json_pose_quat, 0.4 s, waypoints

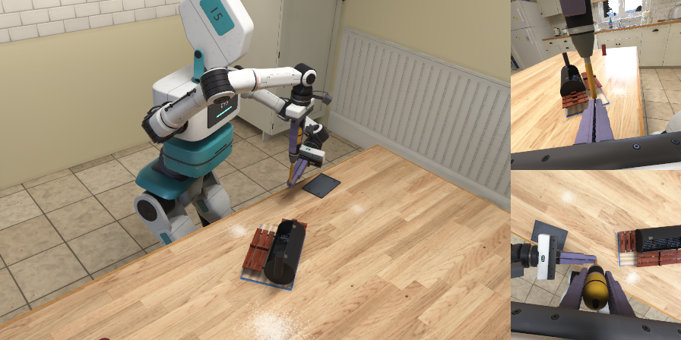R 435 -2 279, 0 0 -100, 0 -100 0, 36. L 432 10 119, 1 -94 -34, -100 -1 0, 2. Base. Camera 935 -1310 1094, -37 75 -55, 88 48 6
{"right": {"position": [0.435, -0.002, 0.279], "rotation": [0.001, 1.000, 0.001, -0.001], "gripper": 0.036}, "left": {"position": [0.432, 0.010, 0.119], "rotation": [0.404, 0.581, -0.578, 0.406], "gripper": 0.002}, "base": [0.000, 0.000, 0.000]}

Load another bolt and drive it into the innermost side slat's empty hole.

{"right": {"position": [0.435, -0.002, 0.278], "rotation": [0.004, 1.000, 0.006, 0.002], "gripper": 0.026}, "left": {"position": [0.431, 0.011, 0.120], "rotation": [0.405, 0.580, -0.580, 0.404], "gripper": 0.005}}
